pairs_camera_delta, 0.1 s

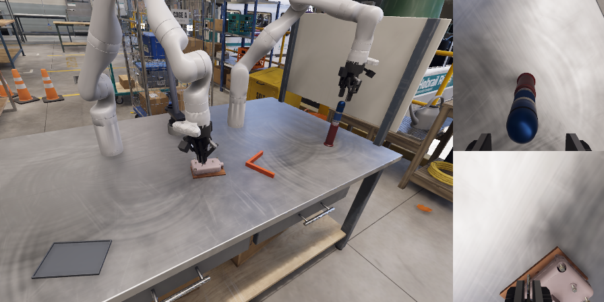R -86 20 795, 1 78 62, -88 -29 38, 6. L 542 -256 1045, -6 85 52, 3 52 -85, 63. Camera 554, 6 -86 -52

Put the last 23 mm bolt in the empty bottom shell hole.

R: position x=+31 y=-8 z=+37 rotation rx=+7.7 ry=-1.6 rz=-4.9 grip=+1 | L: position x=+0 y=+0 z=+0
